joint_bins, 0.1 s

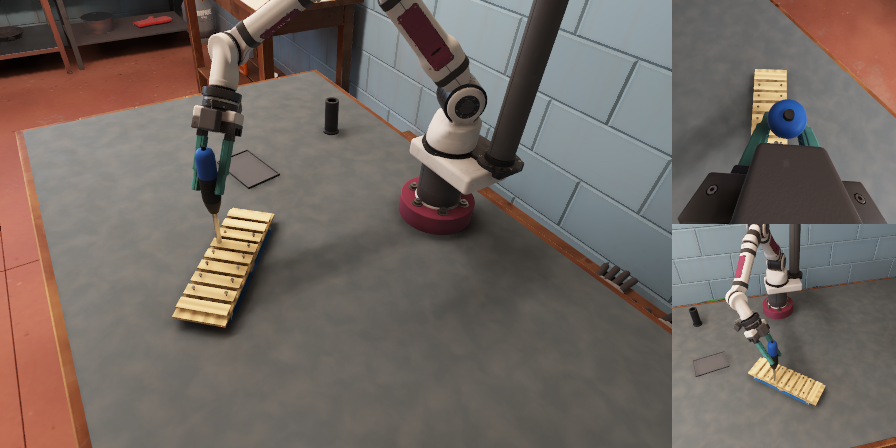R joints 28 35 91 29 59 -116, 491 -108 179, 42 40 -82, 69 -72 0, 34. Camera 667 580 685, -42 -63 -66, -85 53 4

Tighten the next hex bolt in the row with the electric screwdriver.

128 128 128 128 128 128 0
